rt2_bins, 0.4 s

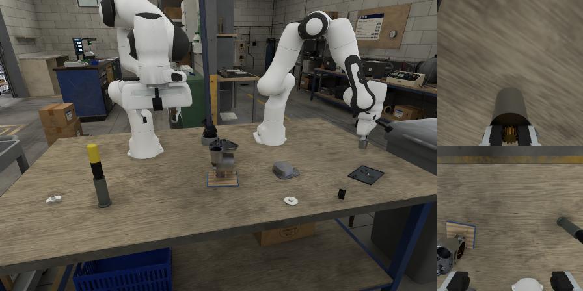R 558 -256 1099, 0 0 -100, 0 -100 0, 80. L 314 757 848, 0 0 -100, 54 -84 0, 14. Camera 1310 -238 1325, -89 20 -40, 22 98 -1

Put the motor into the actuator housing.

0 128 128 128 128 128 128 0 152 68 158 126 131 93 241
